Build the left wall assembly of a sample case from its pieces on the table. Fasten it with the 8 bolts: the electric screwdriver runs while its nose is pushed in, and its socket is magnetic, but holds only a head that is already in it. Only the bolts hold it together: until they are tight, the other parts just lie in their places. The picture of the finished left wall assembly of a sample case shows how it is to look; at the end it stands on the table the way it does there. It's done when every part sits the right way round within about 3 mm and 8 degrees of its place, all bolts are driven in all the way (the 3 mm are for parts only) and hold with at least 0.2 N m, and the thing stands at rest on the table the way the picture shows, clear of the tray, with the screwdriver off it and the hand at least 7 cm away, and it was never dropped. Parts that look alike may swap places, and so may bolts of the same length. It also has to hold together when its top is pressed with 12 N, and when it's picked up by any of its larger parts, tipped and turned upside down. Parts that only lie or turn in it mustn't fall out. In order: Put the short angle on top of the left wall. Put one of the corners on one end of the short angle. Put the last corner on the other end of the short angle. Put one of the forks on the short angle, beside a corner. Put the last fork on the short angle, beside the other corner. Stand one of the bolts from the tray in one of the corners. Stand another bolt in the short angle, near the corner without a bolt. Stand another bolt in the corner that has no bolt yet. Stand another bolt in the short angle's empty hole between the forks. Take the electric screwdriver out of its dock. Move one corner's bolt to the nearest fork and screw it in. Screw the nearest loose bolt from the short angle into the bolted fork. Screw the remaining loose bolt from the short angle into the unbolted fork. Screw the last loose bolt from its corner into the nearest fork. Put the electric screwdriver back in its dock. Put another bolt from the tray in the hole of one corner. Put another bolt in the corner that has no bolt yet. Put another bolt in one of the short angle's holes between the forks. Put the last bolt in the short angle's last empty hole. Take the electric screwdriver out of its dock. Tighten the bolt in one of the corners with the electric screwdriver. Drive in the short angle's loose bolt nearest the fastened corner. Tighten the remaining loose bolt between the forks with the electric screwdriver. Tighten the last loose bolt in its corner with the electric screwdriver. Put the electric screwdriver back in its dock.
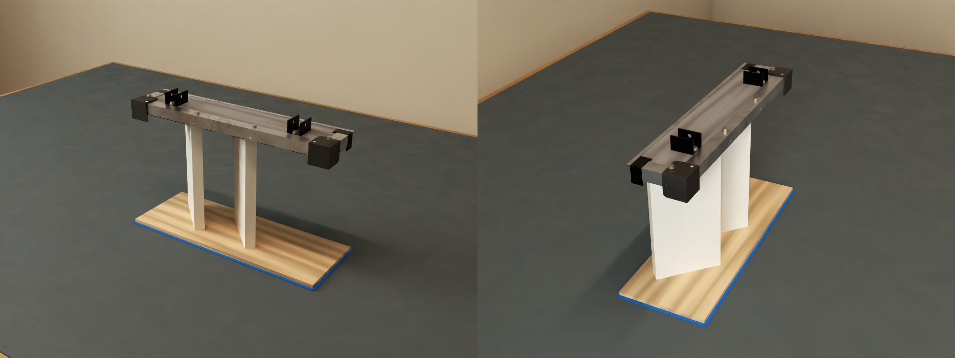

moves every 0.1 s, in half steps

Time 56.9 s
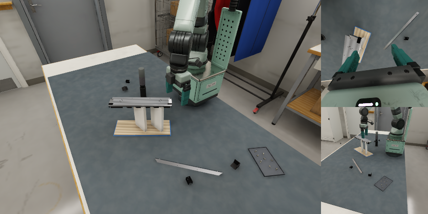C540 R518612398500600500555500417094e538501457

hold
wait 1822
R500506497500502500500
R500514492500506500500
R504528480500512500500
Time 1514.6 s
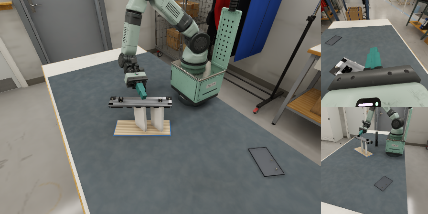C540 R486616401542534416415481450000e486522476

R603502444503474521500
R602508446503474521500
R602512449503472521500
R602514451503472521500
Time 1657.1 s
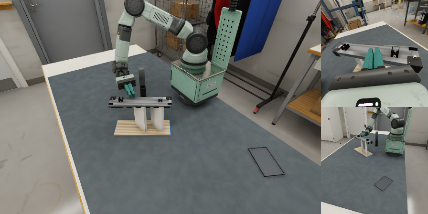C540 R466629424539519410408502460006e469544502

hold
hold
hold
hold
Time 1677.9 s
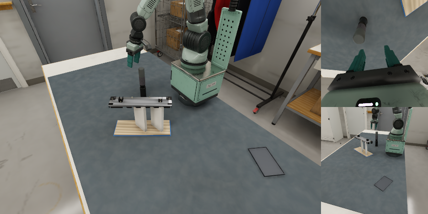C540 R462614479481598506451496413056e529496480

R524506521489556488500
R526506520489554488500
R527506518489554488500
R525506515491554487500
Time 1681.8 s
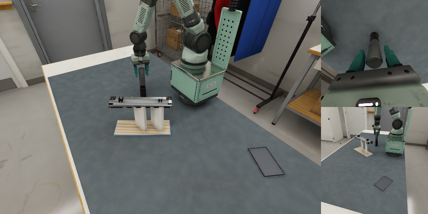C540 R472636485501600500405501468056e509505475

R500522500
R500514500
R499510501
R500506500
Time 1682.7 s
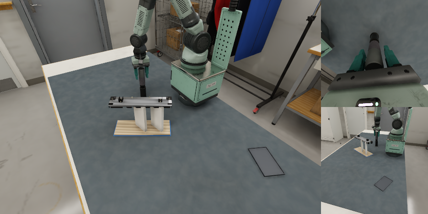C540 R472639485500600500405500469047e505507475

R500500500500500500460
R497500500501500501490
R497500500501500501490
R497500500500500500490
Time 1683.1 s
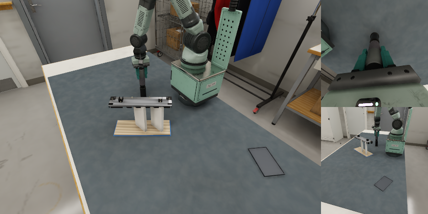C540 R472639485501600500405501469037e505507475

hold
hold
R500500500
hold
hold
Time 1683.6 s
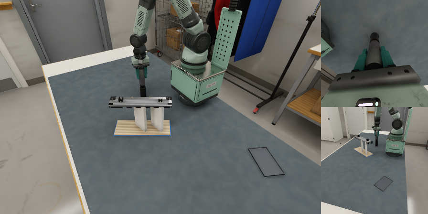C540 R472639485501600500405501469037e505507475

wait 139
R497498500
R497490500
R497478500
R499456499
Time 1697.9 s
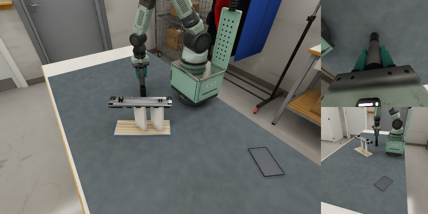C540 R472638485501600500405501469037e507506475

R501436499
R501422499
R503420500
R501420501
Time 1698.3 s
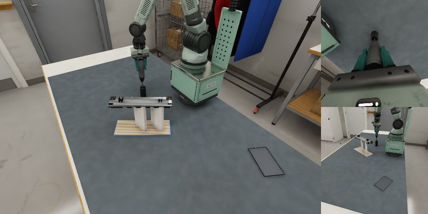C540 R472623485501600500405501469037e520499477

R502420496
R504416475500506500500
R509414454500514500500
R508414437500518500500
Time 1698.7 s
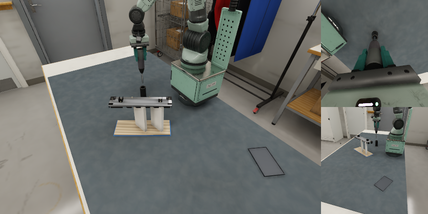C540 R473606480501600500404501473037e535494485

R502420428500520500500
R487426417500520500500
R470438414500518500500
R454450410499516501500
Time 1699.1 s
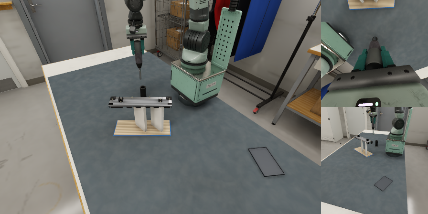C540 R471591464501600501401501486037e539494486

R442458409499514501500
R434470409500512500500
R434480412500508500500
R432486410499506501500
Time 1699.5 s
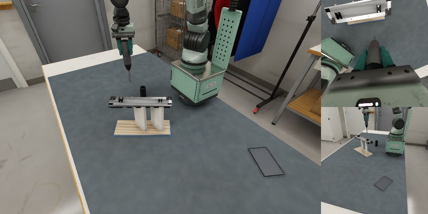C540 R459585446501600501400501495037e530498472

R434490412499506501500
R438498416
R443502422500504500500
R455504435
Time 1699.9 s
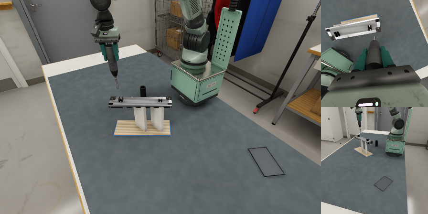C540 R446584428501600500400501498037e519506458

R467504454
R482508474
R491512487
R497510494
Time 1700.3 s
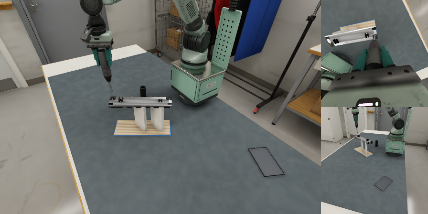C540 R441586421501600500400501499037e514510453

R499506499
hold
hold
hold
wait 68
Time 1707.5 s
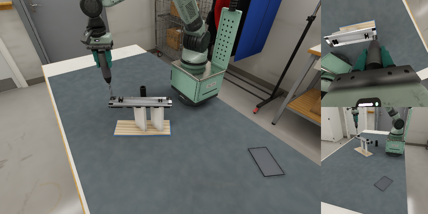C540 R441587421501600500400501499037e514511452

R500502500
R500510500
R500514500
R499514499
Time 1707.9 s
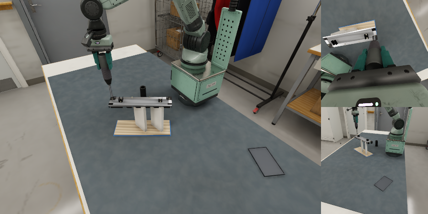C540 R441590421501600500400501499037e514511452

R499510499
R499506501
R499502501
hold
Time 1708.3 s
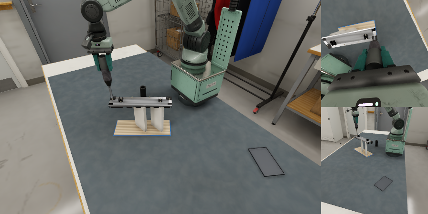C540 R441592421501600500400501499037e513512452

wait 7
R500498500
R500500500
hold
R500500500
R500500500
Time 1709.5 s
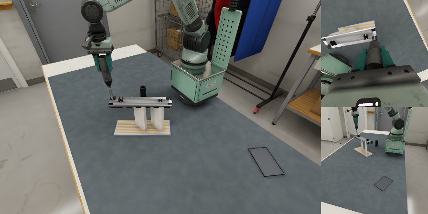C540 R441592421501600500400501499037e513512451

hold
R500500500
R503500500
R504500499
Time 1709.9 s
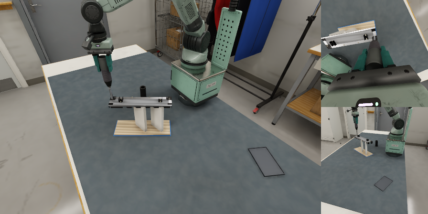C540 R441592421500600500400500499037e513512451

hold
R503500497
R502498496
hold
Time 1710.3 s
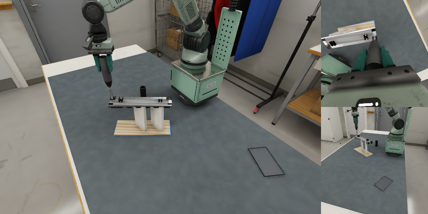C540 R441592421500600501400500499037e514512451

R499498496
R497500497
R496498498
R496498501
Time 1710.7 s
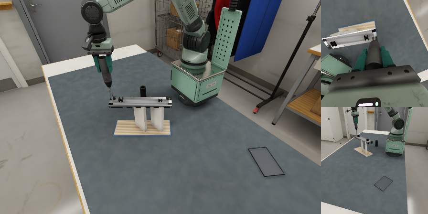C540 R441592420501600500400501499037e513512451

R497498503
hold
R498498504
R500498503
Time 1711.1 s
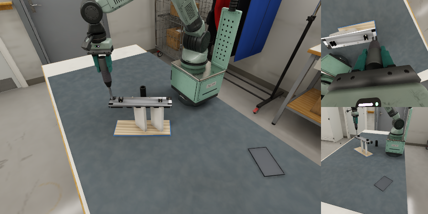C540 R440592420501600500400501499037e513512451

R501500504
R501500501
R501500499
hold
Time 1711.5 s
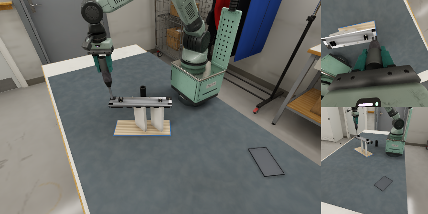C540 R441593421501600500400501499037e513512451

hold
hold
hold
hold
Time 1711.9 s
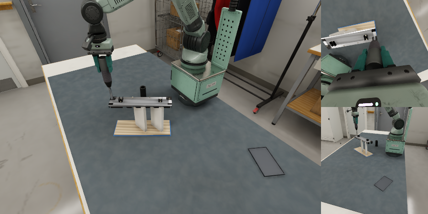C540 R441593420501600500400501499037e513512451

hold
hold
hold
hold
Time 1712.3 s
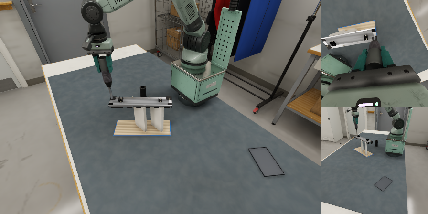C540 R441593420501600500400501499037e513512451

hold
R500498500
hold
hold
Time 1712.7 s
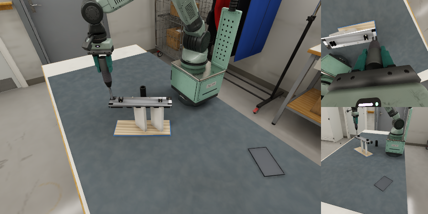C540 R441593420501600500400501499037e513512451

hold
hold
hold
hold
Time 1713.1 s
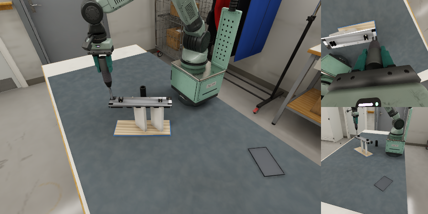C540 R441593420501600500400501499037e513512451

hold
hold
hold
hold
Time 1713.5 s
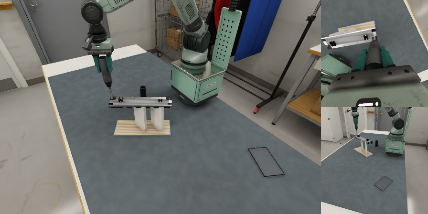C540 R441593420501600500400501499037e513512451

hold
hold
hold
hold
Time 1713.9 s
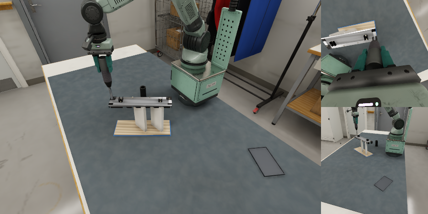C540 R441593420501600500400501499037e513512451

hold
hold
hold
hold
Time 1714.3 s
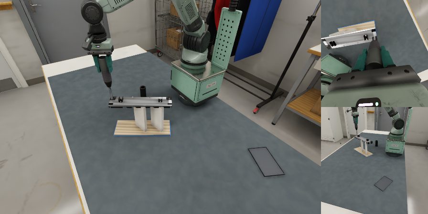C540 R441593420501600500400501499037e513512451

hold
hold
hold
hold
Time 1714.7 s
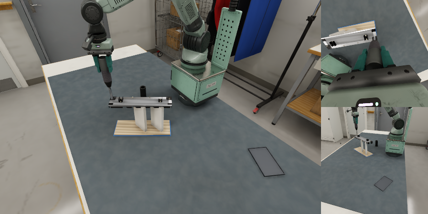C540 R441593420501600500400501499037e513512451

hold
hold
hold
hold
hold
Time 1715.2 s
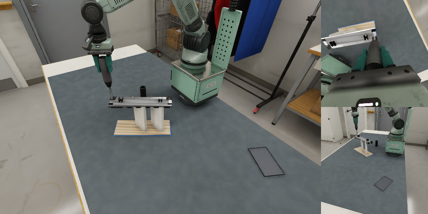C540 R441593420501600500400501499037e513512451

hold
hold
hold
hold
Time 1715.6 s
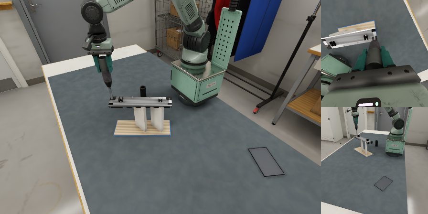C540 R441593420501600500400501499037e513512451

hold
hold
hold
hold
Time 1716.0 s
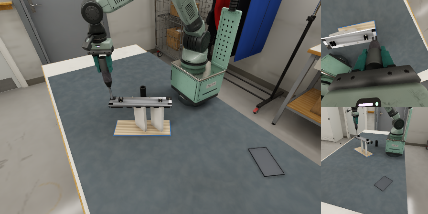C540 R441593420501600500400501499037e513512451

hold
hold
hold
hold
hold
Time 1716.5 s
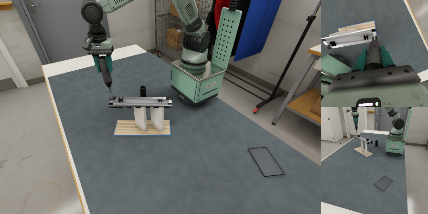C540 R441593420501600500400501499037e513512451

hold
hold
hold
hold
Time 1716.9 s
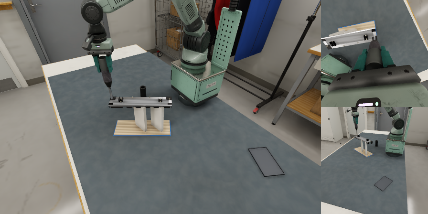C540 R441593420501600500400501499037e513512451

hold
hold
hold
R501500499
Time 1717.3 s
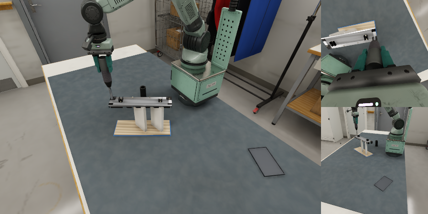C540 R441593420501600500400501499037e513512451

R501502499
R500506500
R500508500
R500508500
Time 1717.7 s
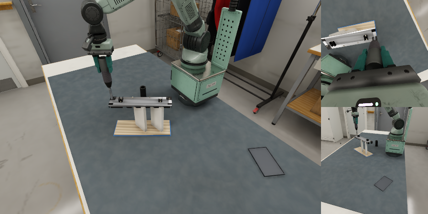C540 R441593420501600500400501499037e513512451

R500508500
hold
hold
R500508500
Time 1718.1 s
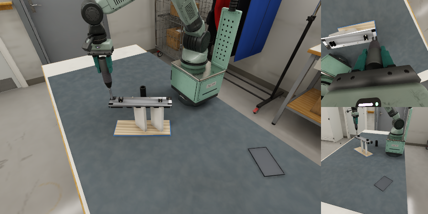C540 R441593420501600500400501499037e513512451

hold
R500508500
hold
R500508500
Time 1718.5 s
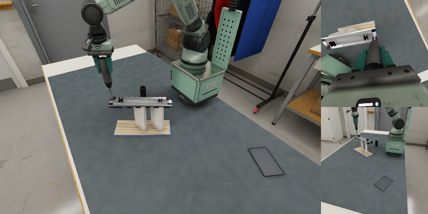C540 R441594420501600500400501499037e513512451

hold
R500508500
hold
R500508500
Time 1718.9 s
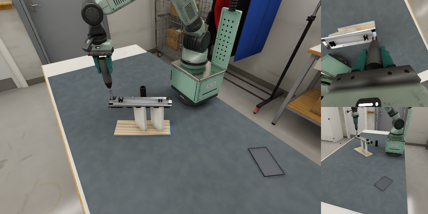C540 R441594420501600500400501499037e513512451

hold
R501508499
hold
R500508500
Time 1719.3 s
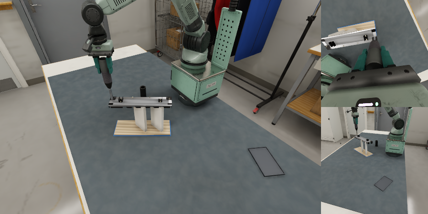C540 R441594420501600500400501499037e513512451

hold
R500508500
hold
R500508500
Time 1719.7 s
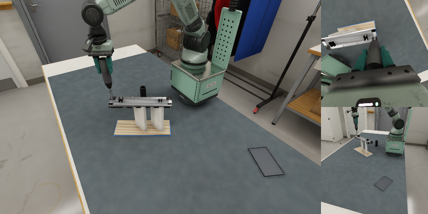C540 R441594420501600500400501499037e513512451

hold
hold
hold
hold
